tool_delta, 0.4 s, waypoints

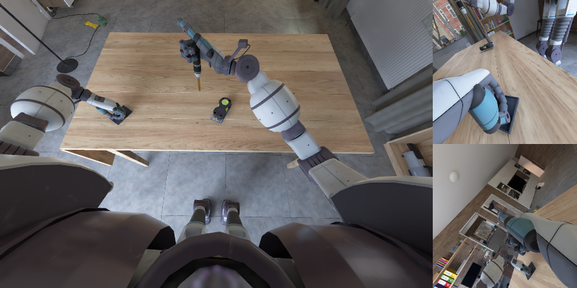R -139 351 459, -93 -6 -37, -37 1 93, 0, tips 84 117 98, 32 53 86, 7 50 81. L -575 743 453, 5 99 -13, -100 4 -6, 0, tips 24 -49 132, 28 -66 135, 9 -55 91. Base. Camera 1504, 0 93 36, 100 0 0

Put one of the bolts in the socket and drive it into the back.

R500500500500499500500t500501500i500501497m500502496 L501500497500500500501t501497499i500502499m500501493 B500500500
